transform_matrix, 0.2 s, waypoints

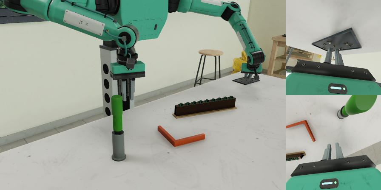R 504 -398 171, 0 0 -100, -36 -93 0, 15. L 436 597 31, -42 54 -73, -79 -61 0, 11. Base. Camera 1161 -896 500, -70 61 -36, 65 76 0
right matrix: 0.933 -0.360 -0.002 0.504 -0.360 -0.933 -0.003 -0.398 -0.001 0.004 -1.000 0.171; gripper: 0.015
left matrix: 0.443 -0.793 -0.417 0.436 -0.582 -0.609 0.539 0.597 -0.682 0.004 -0.731 0.031; gripper: 0.011
base: 0.000 0.000 0.000

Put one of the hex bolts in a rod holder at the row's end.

right matrix: 0.935 -0.355 0.000 0.505 -0.355 -0.935 0.000 -0.398 0.000 0.000 -1.000 0.171
left matrix: 0.401 -0.834 -0.380 0.436 -0.611 -0.552 0.567 0.596 -0.682 0.005 -0.731 0.027
base: 0.000 0.001 0.000
